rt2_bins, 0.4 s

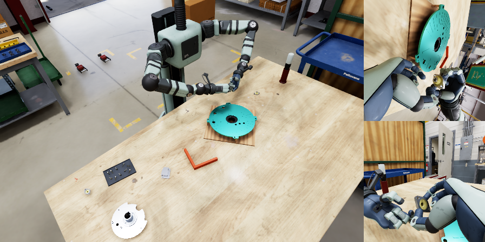R 470 7 135, -6 87 -50, 91 25 34, 13, tips 14 21 91, 15 56 92, 6 37 55, -9 36 48. L 455 27 130, 5 -91 41, -41 35 84, 11, tips 15 -22 91, 14 -56 91, 5 -37 56, -9 -35 50. Base. Camera 1137 -876 983, -56 41 -72, 65 75 -7

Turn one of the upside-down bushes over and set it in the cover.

0 157 97 127 83 125 121 255 128 128 128 128 128 128 128 128 128 128 128 128 127 150 121 152 129 128 219 128 128 128 128 128 128 128 128 131 128 128 131 128 128 128
